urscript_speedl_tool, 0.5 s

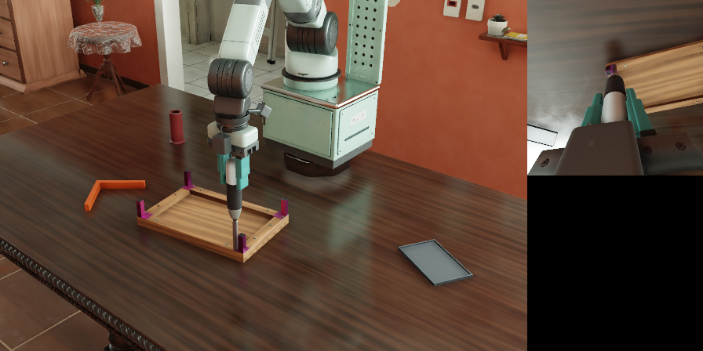R -65 616 1184, 0 100 1, -82 0 57, 32. Camera 815, 0 46 89, 100 0 0

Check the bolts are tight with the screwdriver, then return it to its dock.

speedl(in_tool([0.000, 0.000, 0.002, 0.00, 0.00, 0.00]), a=5)
rq_move(255)
